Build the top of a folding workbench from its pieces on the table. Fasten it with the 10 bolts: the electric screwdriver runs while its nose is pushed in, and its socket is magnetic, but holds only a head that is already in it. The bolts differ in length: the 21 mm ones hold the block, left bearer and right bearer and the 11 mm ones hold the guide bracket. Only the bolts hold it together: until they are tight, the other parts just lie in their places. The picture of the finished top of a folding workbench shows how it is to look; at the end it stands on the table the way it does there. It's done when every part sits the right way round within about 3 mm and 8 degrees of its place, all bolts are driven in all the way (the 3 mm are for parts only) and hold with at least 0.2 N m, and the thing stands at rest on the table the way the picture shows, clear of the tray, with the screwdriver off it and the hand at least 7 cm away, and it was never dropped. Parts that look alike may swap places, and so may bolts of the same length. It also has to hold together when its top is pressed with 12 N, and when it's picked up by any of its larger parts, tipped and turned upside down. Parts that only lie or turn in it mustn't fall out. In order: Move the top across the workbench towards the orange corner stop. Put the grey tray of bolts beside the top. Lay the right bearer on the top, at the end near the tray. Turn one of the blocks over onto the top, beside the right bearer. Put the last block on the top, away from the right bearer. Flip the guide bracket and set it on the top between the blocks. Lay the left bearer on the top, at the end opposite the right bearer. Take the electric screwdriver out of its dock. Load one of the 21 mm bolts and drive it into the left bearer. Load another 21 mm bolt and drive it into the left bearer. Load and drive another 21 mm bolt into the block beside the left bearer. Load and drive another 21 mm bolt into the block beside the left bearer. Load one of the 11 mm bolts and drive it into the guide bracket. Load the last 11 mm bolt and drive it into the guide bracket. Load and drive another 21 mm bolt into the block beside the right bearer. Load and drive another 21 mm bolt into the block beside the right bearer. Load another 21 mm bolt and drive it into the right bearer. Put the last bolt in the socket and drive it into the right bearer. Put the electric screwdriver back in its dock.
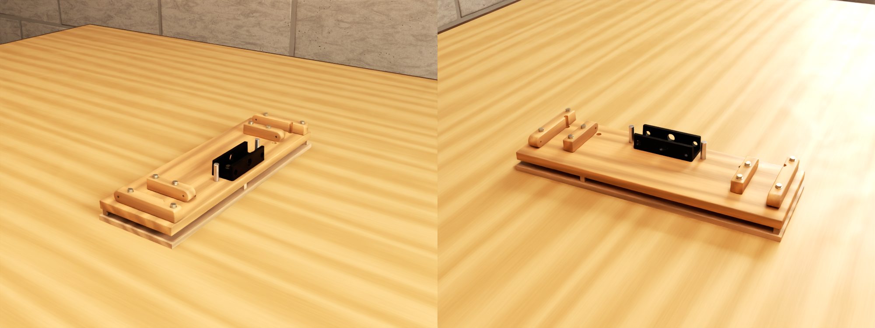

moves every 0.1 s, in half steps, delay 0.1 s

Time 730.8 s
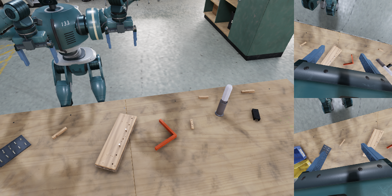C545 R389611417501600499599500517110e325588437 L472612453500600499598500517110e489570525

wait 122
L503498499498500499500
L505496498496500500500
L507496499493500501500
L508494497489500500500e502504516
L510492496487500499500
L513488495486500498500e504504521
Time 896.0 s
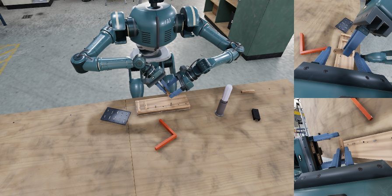C545 R528668433565573479424564487012e417632449 L529665431425564487483500599074e627640489

L531474504
L523480501
L513490501
hold
hold
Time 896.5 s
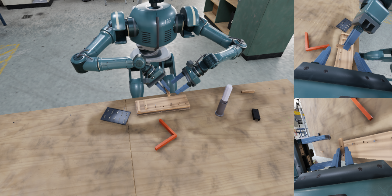C545 R528668433565573479424564487012e417632449 L535660432425565487483500599074e629638492

L500500500
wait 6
R504502502 L503498499501500498504
R511506505498500504500 L512492498500500496500
R524514510496498509500 L526484496499502493500
R539524516495498517500 L544474494498502488500e513470505
R549534523495498528500 L562464491498504484500
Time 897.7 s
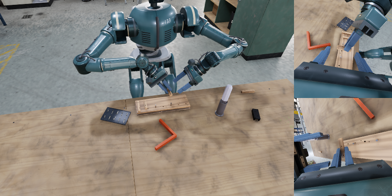C545 R533671435561576478421559485012e424633445 L540657432428568487484502599078e631635492

R555538530493500538500e620482457 L576454491498504480500
R553540529491500548500 L584448490499504478500
R548538525491502557500 L589448490499504478505
R540536519491502557500 L591454490499506478504
R529536514493502547500 L592464489497506475500
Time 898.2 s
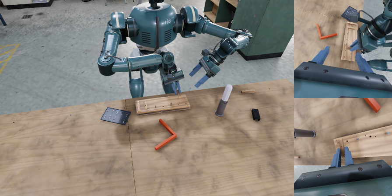C545 R545681441523593472403518482012e460627438 L562645429442581489489506599082e634625495

R519534512496502535500 L594472488497506475500
R511532509498502521500 L597482486499506476500
R507530505498500510500 L599492485499506476503
R502524501 L603500487499506476500
R503514499 L602504489499506476500e507480509
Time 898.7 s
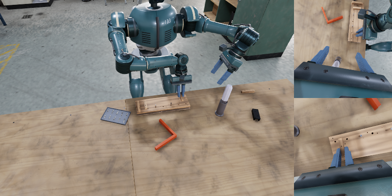C545 R548689443505595469401500483012e474628440 L588641426460591490496509600085e635619496

R503506499500500500500 L602508489499506476500
R500502500 L599514485499506476504
L596528484501506477500
L586544486501506477500
L575560488501506477500
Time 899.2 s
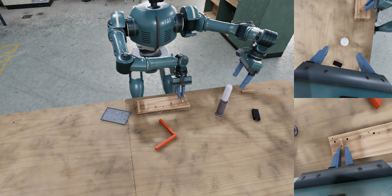C545 R548690443505595469401500483012e474628440 L614646422479597492504509600089e636617497

L567572489499506476503
L563578490499506476500
L560582493501506477500
L560584493501506477500
L562586491501508477503
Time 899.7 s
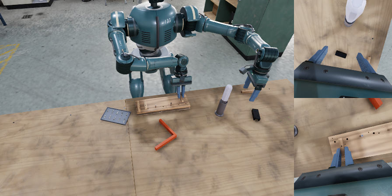C545 R548690443505595469401500483012e474628440 L630667420500600494511506599092e636622498

L562586491504508476500
L558580492503506477500
L552572494501506481500
L545558497501504483500
L532540496501502487500
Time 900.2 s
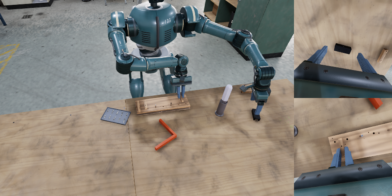C545 R548690443505595469401500483012e474628440 L645687419518598496517501598095e634628495

L517524496501502492500
L505512498
hold
L500500500
hold
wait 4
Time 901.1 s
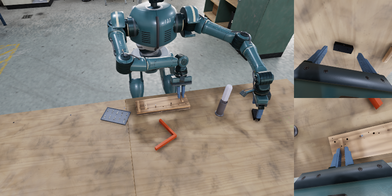C545 R548690443505595469401500483012e474628440 L647690418521598497518499598095e633629494

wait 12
R500502500
R496506498
R492512499
R488516497
R488518497
R494516498
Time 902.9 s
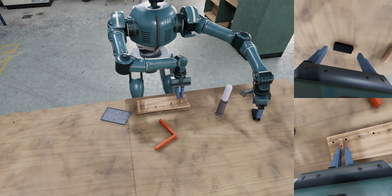C545 R547692442505595469401500483012e472629440 L647690418521598497518499598095e633629494

R498514499
R500510500
R500506500
R502506501
hold
hold
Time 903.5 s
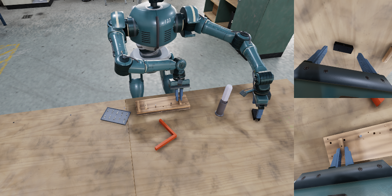C545 R546695442505595469401500483012e472631440 L647690418521598497518499598095e633629494

hold
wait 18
R501506503500500500514
hold
R502500501
R500494500
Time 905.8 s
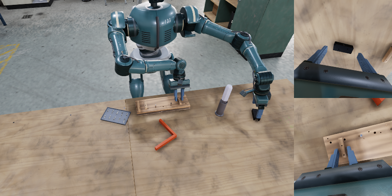C545 R546695442505595469401499483026e472631440 L647690418521598497518499598095e633629494

R500486500
R500474500
R500466500
R500466500
R500470500
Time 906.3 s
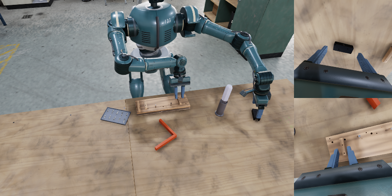C545 R546689443505595469401500483026e472627440 L647690418521598497518499598095e633629494

R500482500
hold
hold
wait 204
L502502501499500502504
L504508500501502509500
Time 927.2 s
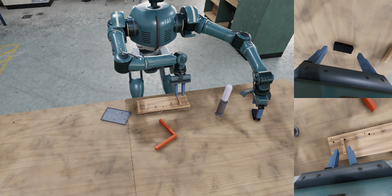C545 R546686443505595469401500483026e472626440 L647690418521598497518499598095e633629494

L506514500502502516500
L509518499504502521497
L511518500504502521500
L508516501503502519500
L506512500503502514500
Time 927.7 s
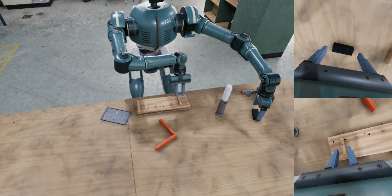C545 R546686442505595469401500483026e472626440 L650694418505600499520500598096e631631491

hold
L500502500501500503500
hold
hold
hold
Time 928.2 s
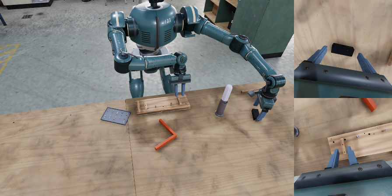C545 R546686443505595469401500483026e472626440 L650695418500600500521500598096e630631490

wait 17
L500502500
L500506500
L500512500
L501518498
L503520499
L502520501
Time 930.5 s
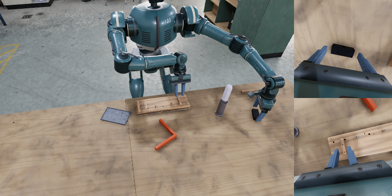C545 R546686443505595469401500483026e472626440 L650698418500600500521500598096e629632489

L501516503
L499512502
hold
L500502500
L500500500500500500460
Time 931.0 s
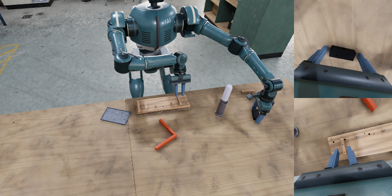C545 R546686443505595469401500483026e472626440 L650701419500600500521500598096e628634489

L500500500500500500460
L500500500500500500460
L500500500500500500460
L500500500500500500460
L500500500500500500490
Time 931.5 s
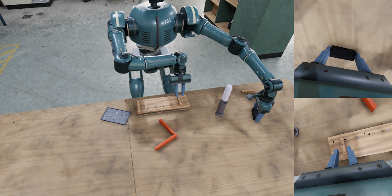C545 R546686442505595469401500483026e472626440 L650701418500600500521500598073e628634489

L500500500500500500490
L502492501500500500490
L502484501
L501474498
L499470497
L498472499
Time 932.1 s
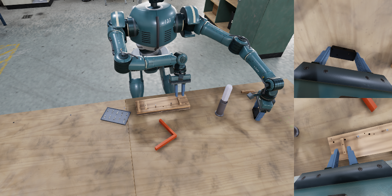C545 R546686443505595469401500483026e472626440 L650698418500600500521500598073e629632489

L500478500
L500488500
hold
hold
hold
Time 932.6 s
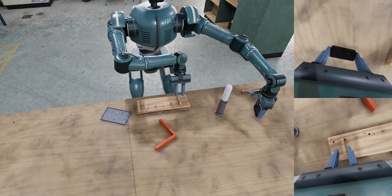C545 R546686442505595469401500483026e472626440 L650694418500600500521500598073e630631490

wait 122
R498500499501502498503 L500496500
R493498497502508496500 L499486502499500502500
R487496495502516494503 L499474502498502506500
R479494489505528489500 L498452499498502510500
R471492486508542482503 L499434497498504514500
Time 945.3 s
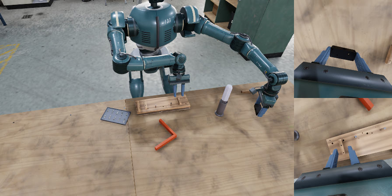C545 R544686441506595470400504495032e468627439 L650689418497600499522502598073e631629491

R464490483510552476500 L495416496497504518500
R459486483513558473500 L493404497496506520500
R459484483519560469500 L492398499495506522500
R462484482523558466505 L492396499495506522500
R463486484527556466500e417522511 L494396500495506522500
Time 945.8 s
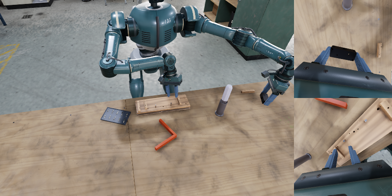C545 R534682437518596479415526546040e450633439 L649664418478598495525510596073e630619488

R465486485532554466500 L492400499495506522500
R467486486534550465500 L482412501495504522500
R469488487538548466504 L469428502495506522500
R472486488542544468500 L448450506495506522500
R474486489544540467500 L427468508495504522500
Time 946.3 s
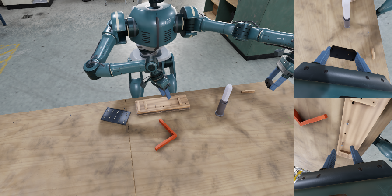C545 R525678433542591497455524586044e429640445 L641643418459591492527520594073e626610484

R476484490546538467500 L413484511493504521500
R476484490549536466504 L402490511493504523500
R476482490553532466500 L395496512494506524500e529534545
R475482492557528468500e458522537 L392498513494506524500
R475482492559524468500 L392498513493504523500e517530533
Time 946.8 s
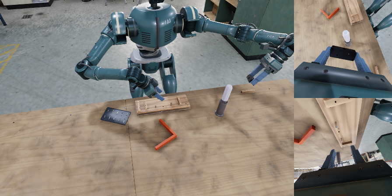C545 R519674431569570518487487598048e415647455 L616640421442581490527531591073e635619496

R476480490559522468504e476522531 L393496511493504523500
R477484493560518471500 L395500512493504523500e509530521
R479482493560514471500 L394500510494504524500
R491478496553510472500 L395494512493504523500
R504486500544506477500 L395496512493504523500
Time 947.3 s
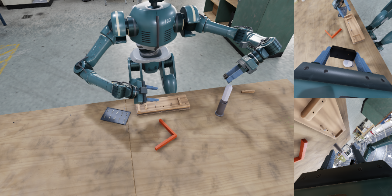C545 R514669429587535534492441581052e412653462 L589639424427567487523542588073e637626501

R522490500532504485500 L395498512493502523500
R529494503519502491500 L393498511493502523500
R533496505509500495500 L396498510490502524500
R526498505503500499500 L396496510490504524500e492524492
R516500503 L395498512491504522500
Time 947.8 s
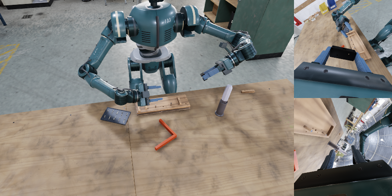C545 R520667430590521538488429570052e417658461 L561638427415550485516553583073e636633501

R506500502 L394496514491502522500
L396496515491502522500
R500500500 L399498514491502522500
L408506511491502522500
L422516511491500522500
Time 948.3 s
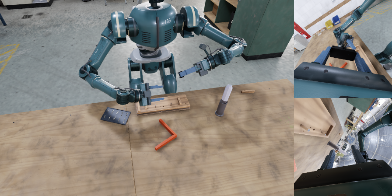C545 R521667430590522537488430570052e417658461 L535638430406531484507562578073e631642496

L443536506491500522500
L463556506491502522500
L483576504491502522500
L497584503491500520500
L502582501492500518500
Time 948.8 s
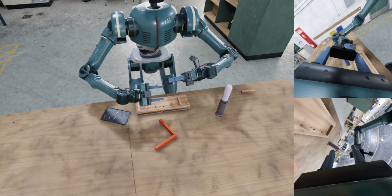C545 R521667430590522537488430570052e417658461 L526654431402511483495568573073e623660501

L501572498493500517500e469554528
L499554497495500513500
L498536499497500507500
L498518499
hold
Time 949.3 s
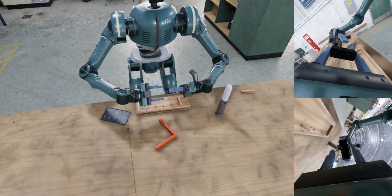C545 R521667430590522537488430570052e417658461 L526666431402501482488570570073e617669506

hold
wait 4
L500498500499500502500
hold
hold
hold
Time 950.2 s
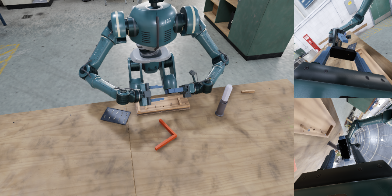C545 R521667430590522537488430570052e417658461 L526666431402500482488571570073e617669506

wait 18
R504500502
R510498502
R518498503499502502500
R524498504498502504500
R527498503500502504500
R527498503
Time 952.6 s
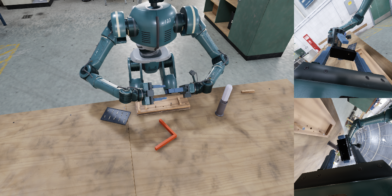C545 R526667431590524536490430570052e419657459 L526666431402500482488571570073e617669506

R523498503
R514500502
R508500501
hold
hold
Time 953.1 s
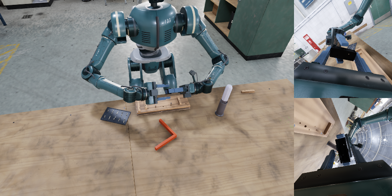C545 R530666431590524536490429570052e421658458 L526666431402500482488571570073e617669506

R500500500500500500460
R500500500500500500460
R500500500500500500460
R500500500500500500460
R500500500500500500467
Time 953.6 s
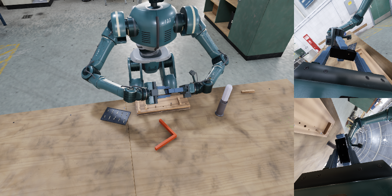C545 R530666431590524536490429570030e421658458 L526666431402500482488570570073e617669506

R498502499
hold
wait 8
L502500501500500500517
hold
hold
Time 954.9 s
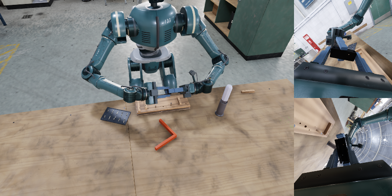C545 R529667431590524536491429570029e421658458 L526666431402500482488571570085e617669506

hold
L502500501
L510500502
L522502505
L534502506
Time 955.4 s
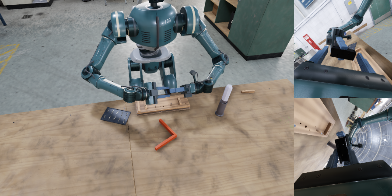C545 R529667431590524536491429570029e421658458 L528666432402500482488570570090e618669507

L541502506
L538502507
L530502506
L518500503
hold
